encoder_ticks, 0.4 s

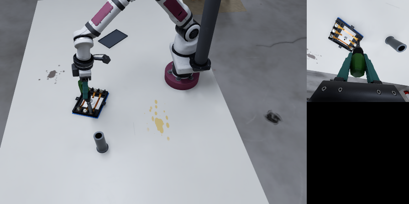R joints -22 31 94 -17 52 0, 444 165 916, 19 4 -98, -17 99 1, 34. Camera 275 837 1661, -10 -61 -78, -99 15 1
1803,2405,3112,1855,2638,2051,34

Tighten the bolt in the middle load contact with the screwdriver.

1821,2414,3040,1840,2715,2003,0
